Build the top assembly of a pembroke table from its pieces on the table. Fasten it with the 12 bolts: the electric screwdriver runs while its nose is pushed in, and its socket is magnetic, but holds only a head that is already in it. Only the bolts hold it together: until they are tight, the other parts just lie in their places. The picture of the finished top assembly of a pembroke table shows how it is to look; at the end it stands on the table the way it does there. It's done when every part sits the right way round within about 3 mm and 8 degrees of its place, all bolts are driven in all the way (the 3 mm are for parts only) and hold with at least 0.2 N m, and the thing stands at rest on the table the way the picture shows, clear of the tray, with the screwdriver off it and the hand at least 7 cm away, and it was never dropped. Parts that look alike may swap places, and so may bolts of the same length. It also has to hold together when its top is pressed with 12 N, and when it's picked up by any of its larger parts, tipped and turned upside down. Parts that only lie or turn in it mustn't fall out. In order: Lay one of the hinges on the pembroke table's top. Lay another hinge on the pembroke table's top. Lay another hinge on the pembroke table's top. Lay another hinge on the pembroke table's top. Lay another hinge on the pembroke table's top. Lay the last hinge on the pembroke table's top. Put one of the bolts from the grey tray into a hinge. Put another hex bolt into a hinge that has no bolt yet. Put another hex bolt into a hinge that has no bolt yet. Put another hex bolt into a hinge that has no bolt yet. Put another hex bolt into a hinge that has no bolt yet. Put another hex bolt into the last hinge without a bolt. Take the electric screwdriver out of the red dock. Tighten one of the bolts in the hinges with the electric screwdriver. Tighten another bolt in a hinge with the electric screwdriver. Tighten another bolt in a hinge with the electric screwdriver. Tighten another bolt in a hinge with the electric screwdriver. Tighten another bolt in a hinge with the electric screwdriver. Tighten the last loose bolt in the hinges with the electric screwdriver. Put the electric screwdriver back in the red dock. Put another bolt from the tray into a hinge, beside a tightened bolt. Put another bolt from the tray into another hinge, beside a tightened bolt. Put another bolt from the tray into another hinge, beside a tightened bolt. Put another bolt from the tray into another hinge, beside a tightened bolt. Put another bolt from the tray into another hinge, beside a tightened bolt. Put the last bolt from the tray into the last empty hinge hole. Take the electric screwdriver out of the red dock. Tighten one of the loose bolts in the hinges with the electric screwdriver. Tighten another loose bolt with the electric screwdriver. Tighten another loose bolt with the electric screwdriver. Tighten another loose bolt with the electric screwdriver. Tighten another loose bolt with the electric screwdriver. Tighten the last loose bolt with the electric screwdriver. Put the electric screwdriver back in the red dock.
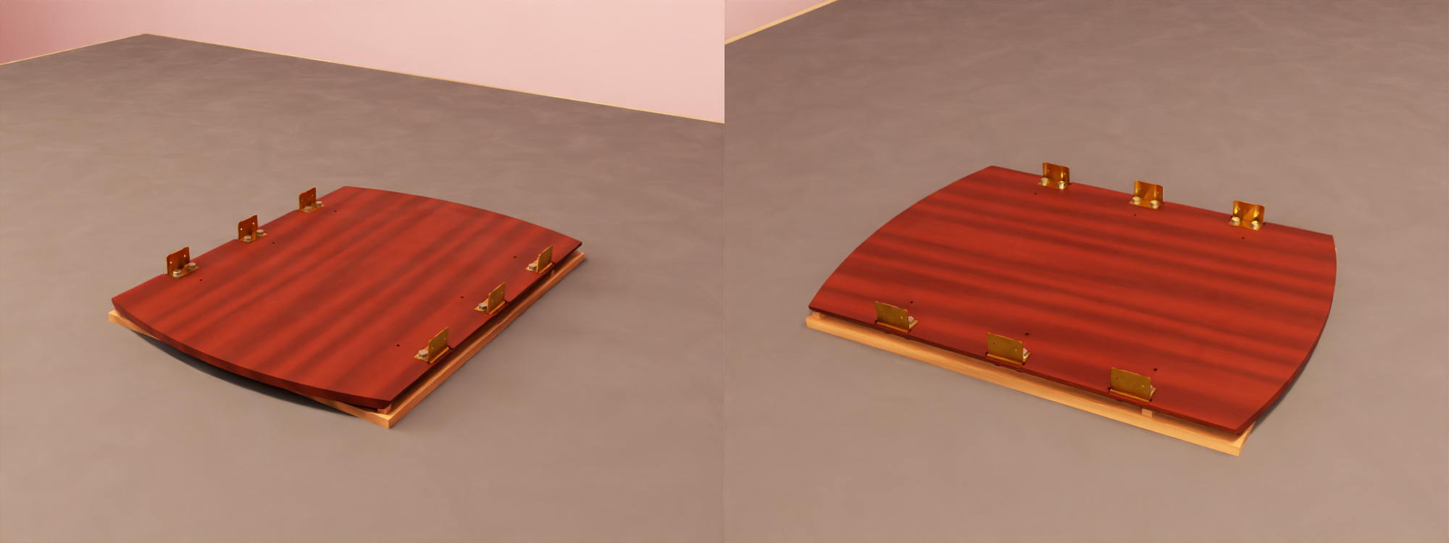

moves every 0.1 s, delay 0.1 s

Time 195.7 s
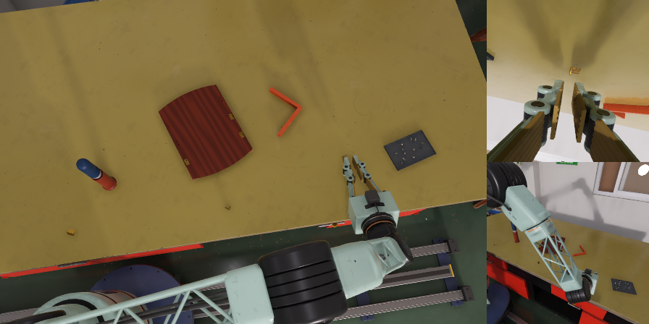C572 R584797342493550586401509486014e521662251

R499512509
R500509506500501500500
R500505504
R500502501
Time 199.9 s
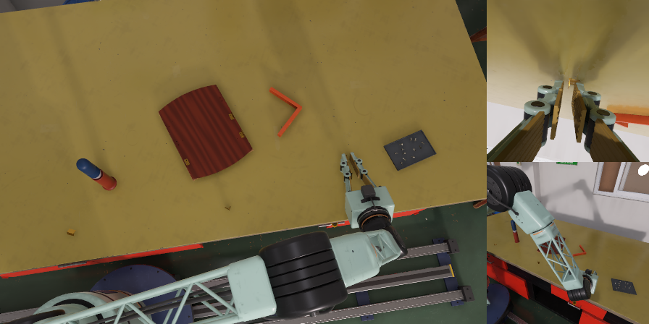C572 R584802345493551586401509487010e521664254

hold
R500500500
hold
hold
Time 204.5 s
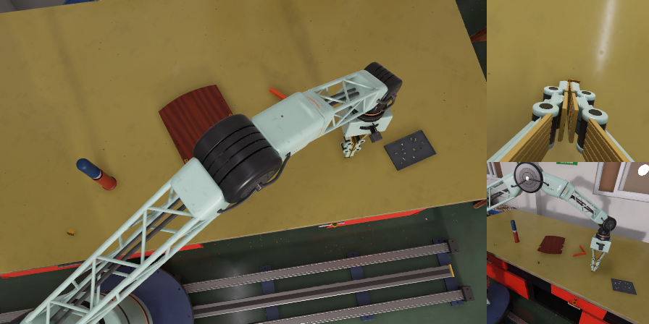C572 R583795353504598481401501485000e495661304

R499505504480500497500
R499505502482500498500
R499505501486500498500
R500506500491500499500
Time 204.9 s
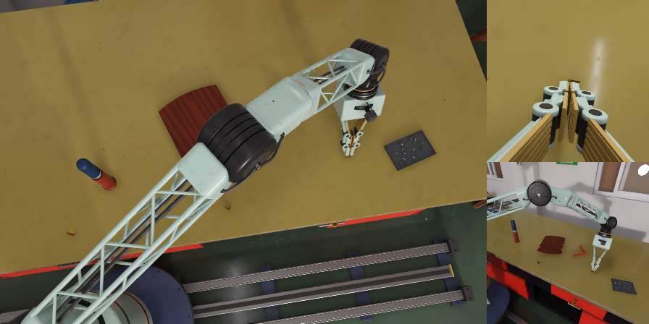C572 R583796355507589455401500485000e495683319

R500509501
R501511500
R500508500
R500505500
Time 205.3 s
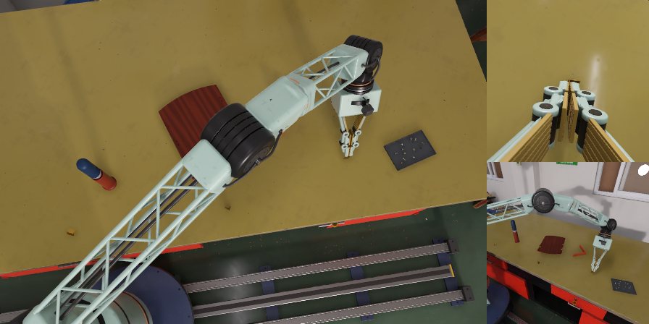C572 R583799355507586450401500485000e495688321

hold
hold
hold
hold
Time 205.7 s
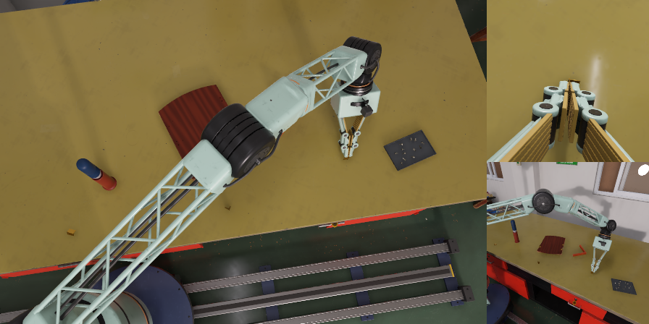C572 R583800355507586450401500485000e495688322

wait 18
R500502500
R500504499501500499500
R500504499
R500502499
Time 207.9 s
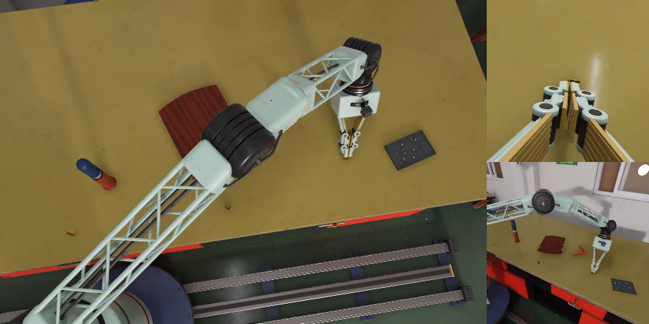C572 R583801355507586450401500485000e495688321

R501502501
hold
hold
hold
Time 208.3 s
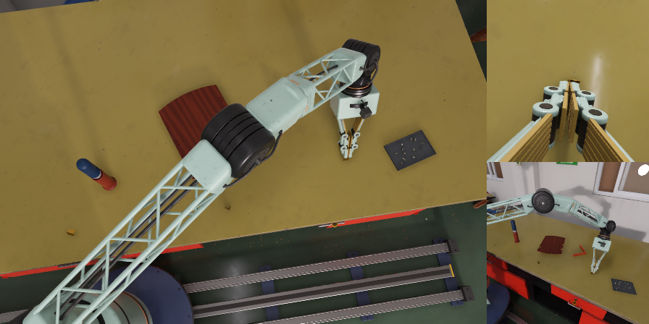C572 R583802355508587451401500485000e495688321

R500501500
hold
hold
hold
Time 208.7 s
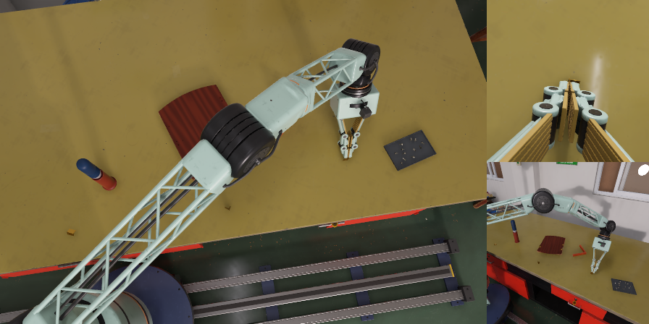C572 R583802355508587451401501485000e495688321

hold
hold
hold
R500502500
hold
R500503500
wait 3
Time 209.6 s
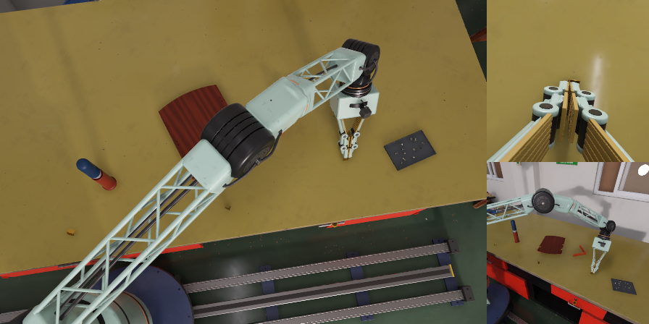C572 R583802355508587451401501485000e495688321

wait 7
R500503500500500501514
R500503500500500501508
hold
R500502499501500500500
hold
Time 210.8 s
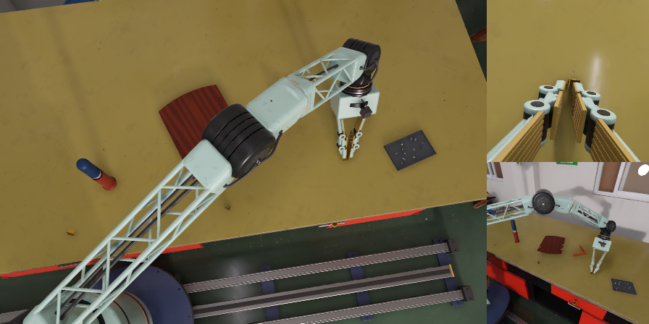C572 R583802355507587450401500485013e495689322

R500499500
R500494502
R500486504
R500480506
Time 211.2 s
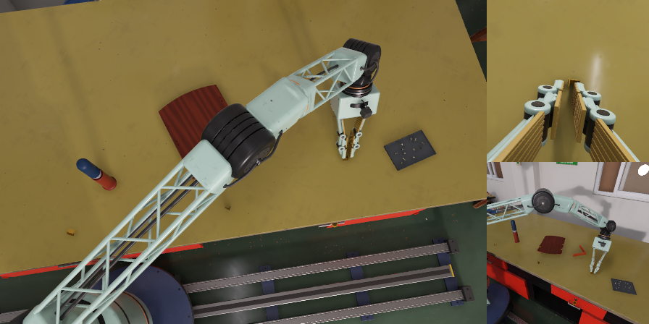C572 R583801355507587451401500485014e495688321

R499482505500498500500
R498488503499495500512
R497494500499490499500
R496498498499486499500
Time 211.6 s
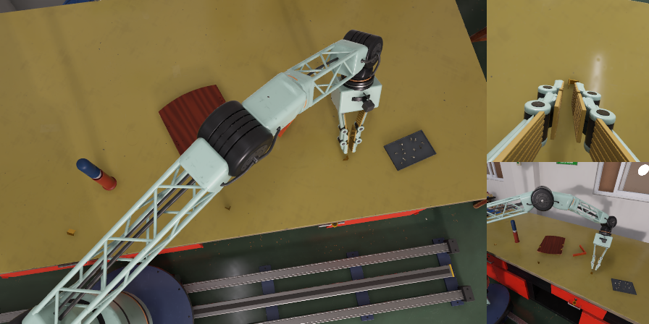C572 R583794357510587451402500480014e492682321

R495498497500483499500
R495498498500481499500
R495497497500481498500
R496497496500481498500
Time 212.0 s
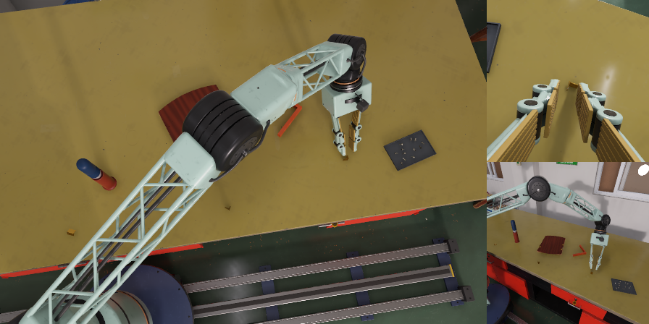C572 R581794356521586453408501460026e487671321

R496497495500481499500
R495498496500481500500
R495498496500481500500
R495498496500481499500
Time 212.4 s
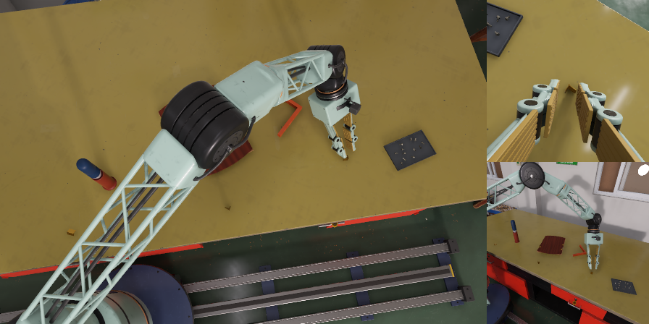C572 R580793354535585460423502436026e481656317

R496498495500482499500
R496499495499482499500
R496498495499482500500
R495498496500481500500
